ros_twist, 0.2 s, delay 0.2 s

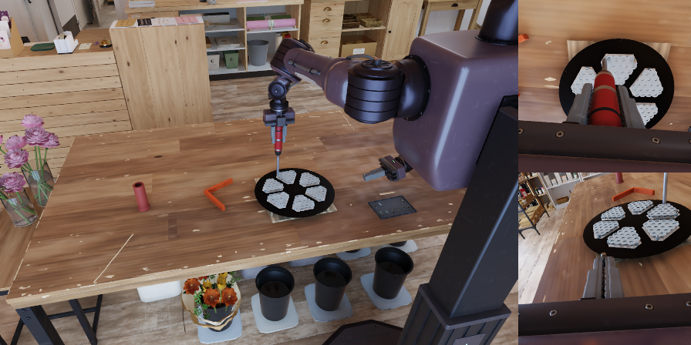R 444 -28 873, 0 96 -28, 99 -5 -15, 2. L 634 263 962, 0 0 -100, 0 -100 0, 29. Base. Camera -520 563 1644, 80 -16 -58, -20 -98 -1

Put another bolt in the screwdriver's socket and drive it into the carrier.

right_twist: {linear: {x: 0.009, y: 0.013, z: 0.005}, angular: {x: 0.15, y: -0.15, z: 0.03}}
right_gripper: {position: 0.000}
left_twist: {linear: {x: -0.005, y: -0.003, z: -0.002}, angular: {x: 0.00, y: 0.00, z: 0.00}}
left_gripper: {position: 0.000}
cmd_vel: {linear: {x: 0.000, y: 0.000}, angular: {z: 0.00}}
